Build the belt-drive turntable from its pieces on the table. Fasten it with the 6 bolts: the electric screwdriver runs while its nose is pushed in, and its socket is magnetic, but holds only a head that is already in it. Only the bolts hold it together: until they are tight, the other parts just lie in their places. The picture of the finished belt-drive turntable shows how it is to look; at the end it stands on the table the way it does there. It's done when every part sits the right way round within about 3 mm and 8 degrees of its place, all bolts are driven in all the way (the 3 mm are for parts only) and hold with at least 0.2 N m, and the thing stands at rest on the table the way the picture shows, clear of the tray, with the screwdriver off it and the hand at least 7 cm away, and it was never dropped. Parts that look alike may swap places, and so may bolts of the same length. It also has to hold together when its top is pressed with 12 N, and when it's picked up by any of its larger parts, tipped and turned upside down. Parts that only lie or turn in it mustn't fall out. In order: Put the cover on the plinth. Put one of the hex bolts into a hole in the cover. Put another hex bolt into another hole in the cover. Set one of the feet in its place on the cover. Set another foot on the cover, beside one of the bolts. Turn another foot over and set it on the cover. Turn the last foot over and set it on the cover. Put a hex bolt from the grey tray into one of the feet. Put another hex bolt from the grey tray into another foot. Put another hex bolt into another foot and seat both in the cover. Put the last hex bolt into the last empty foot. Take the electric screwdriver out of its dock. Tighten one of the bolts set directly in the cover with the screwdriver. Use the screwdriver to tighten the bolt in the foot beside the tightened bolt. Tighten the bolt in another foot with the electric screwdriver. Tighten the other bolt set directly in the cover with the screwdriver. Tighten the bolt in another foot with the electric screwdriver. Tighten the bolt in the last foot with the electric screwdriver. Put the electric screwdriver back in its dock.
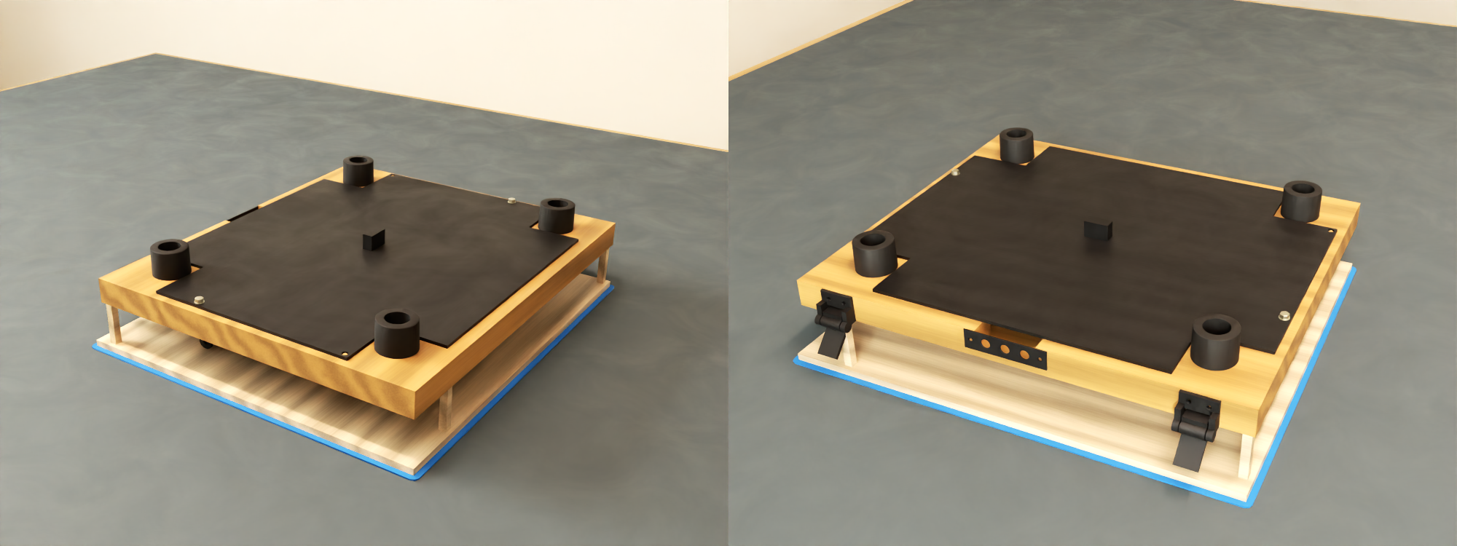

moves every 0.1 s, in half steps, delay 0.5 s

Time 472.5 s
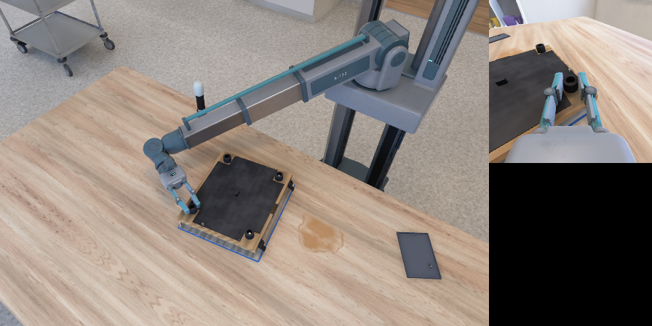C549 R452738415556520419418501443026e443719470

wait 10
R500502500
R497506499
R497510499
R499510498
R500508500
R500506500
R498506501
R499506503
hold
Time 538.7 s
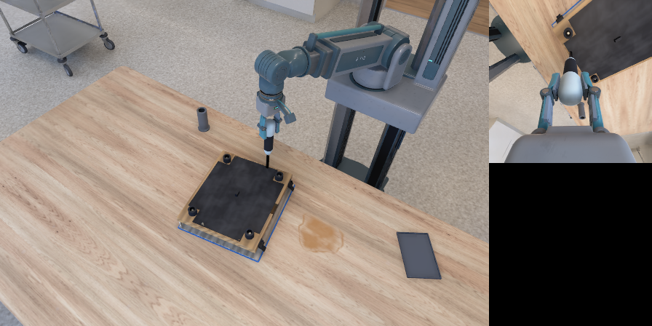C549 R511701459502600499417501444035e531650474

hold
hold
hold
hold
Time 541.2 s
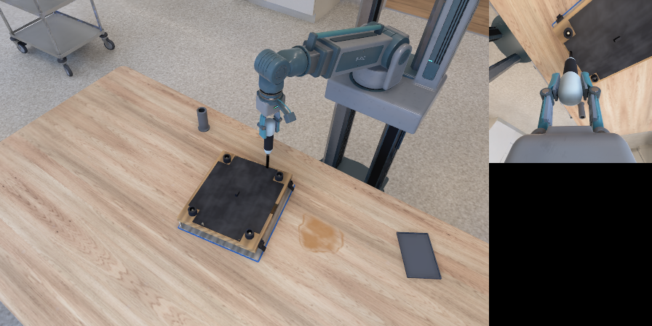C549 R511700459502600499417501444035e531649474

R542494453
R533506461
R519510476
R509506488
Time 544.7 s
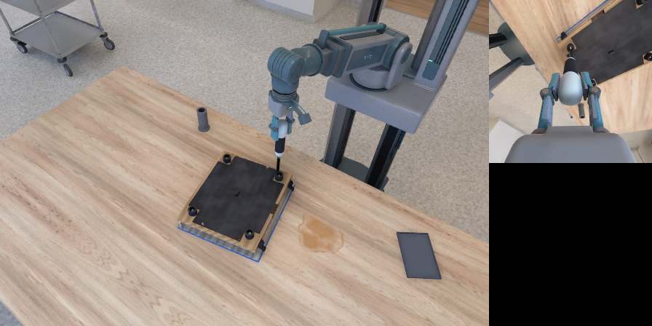C549 R519692449502600499417501444035e537643466

R503508497
R501506497
R499504498
R497504499
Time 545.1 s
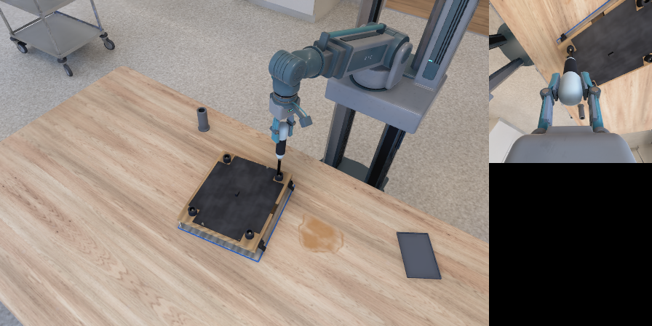C549 R520694448502600499417501444035e538644465

hold
R500502500
R500502500
R500504500
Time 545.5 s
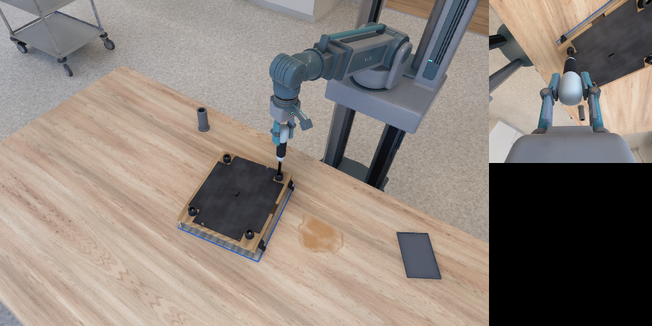C549 R520696447502600499417501444035e538646464

hold
hold
R500498500
hold
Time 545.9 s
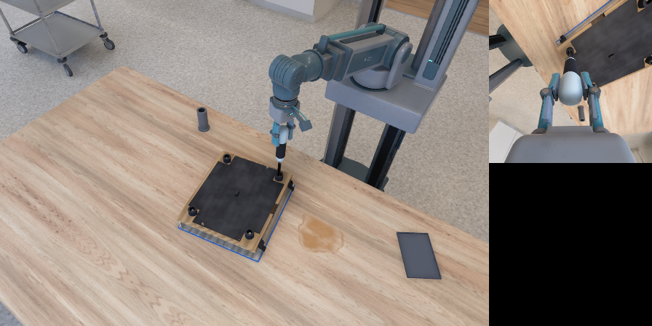C549 R520696447502600499417501444035e538646464

hold
hold
hold
hold
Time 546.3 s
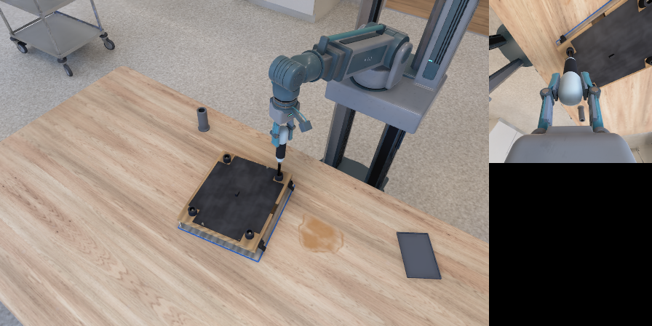C549 R520697447502600500417501444035e538647464

hold
hold
R502500499
R502502499
R502506499
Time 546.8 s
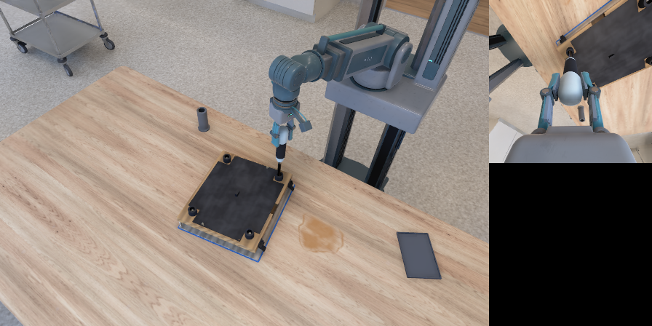C549 R520697447502600499417501444035e538647464

R500508500
R500510500
hold
hold
R502502499
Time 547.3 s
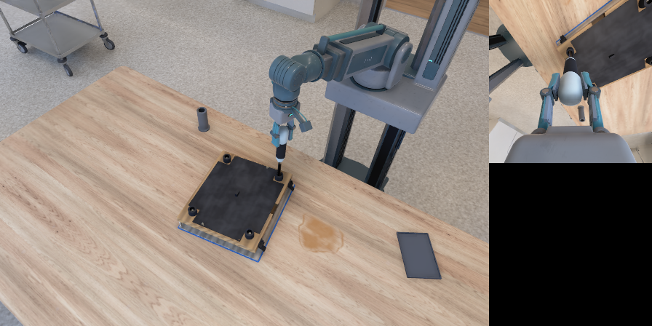C549 R520697447502600500417501444035e538647464

R500500500
R503498501
R502498499
R502496499
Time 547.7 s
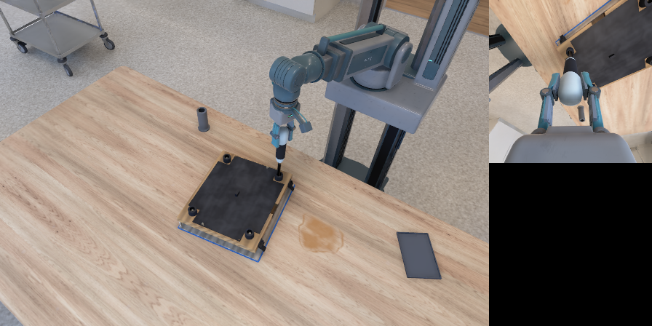C549 R520698447501600500417501444035e538647464

hold
R500498500499500498500
hold
hold
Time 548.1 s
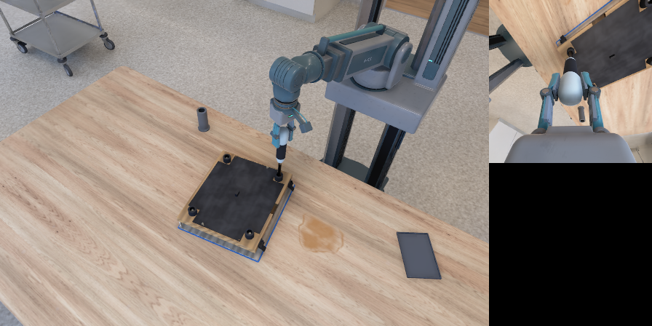C549 R520698447502600499417501444035e539647464

hold
hold
hold
hold
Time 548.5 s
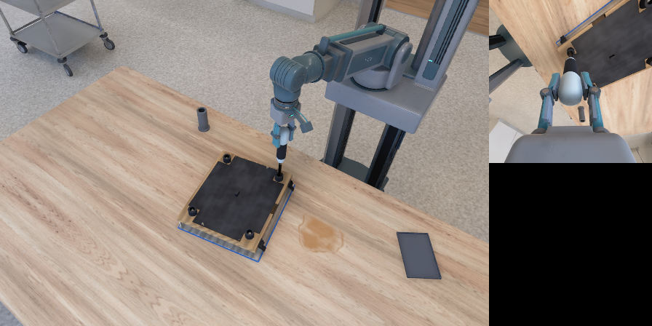C549 R521697447502600499417501444035e539647464

hold
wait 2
R499498503
hold
hold
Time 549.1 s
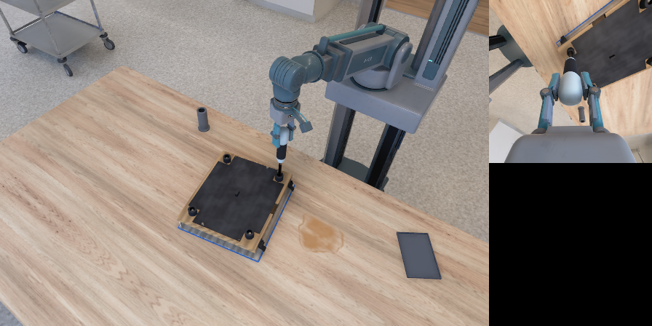C549 R521697447502600499417501444035e538647464

hold
hold
hold
hold
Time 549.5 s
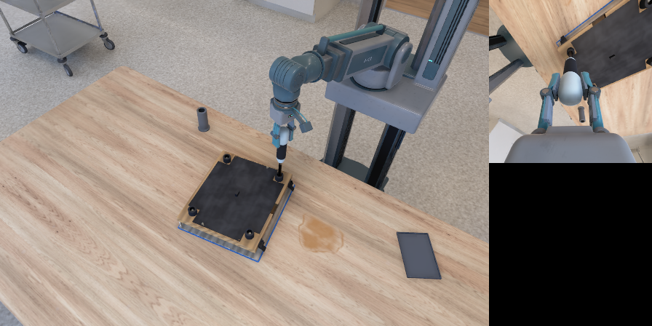C549 R521697447502600499417501444035e538647464

hold
hold
hold
hold
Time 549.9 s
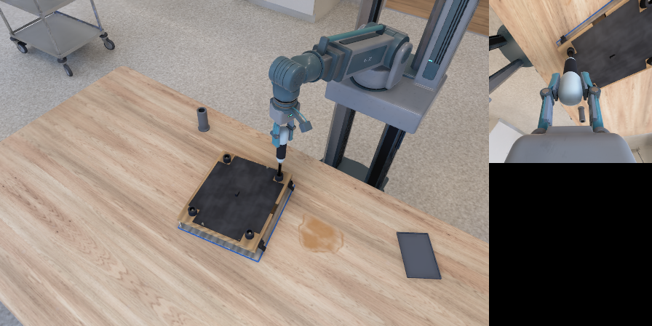C549 R520697448502600499417501444035e538647465

R499496498
hold
hold
R500498500
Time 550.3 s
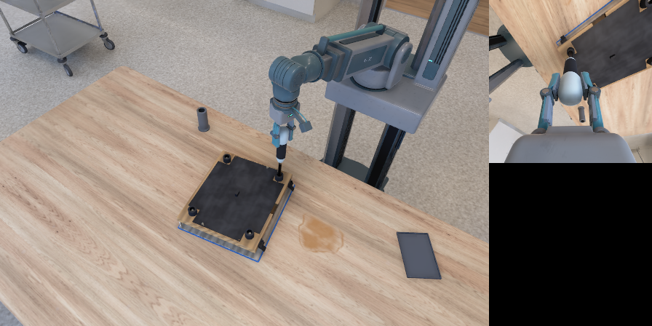C549 R520697447502600499417501444035e538647464

hold
hold
hold
hold
hold
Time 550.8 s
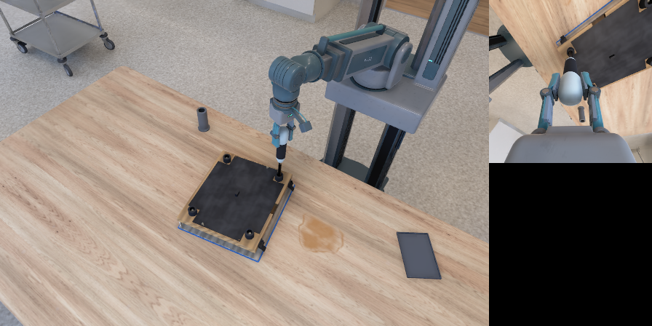C549 R520697447502600499417501444035e538647464

hold
R500500500
R500502500
hold
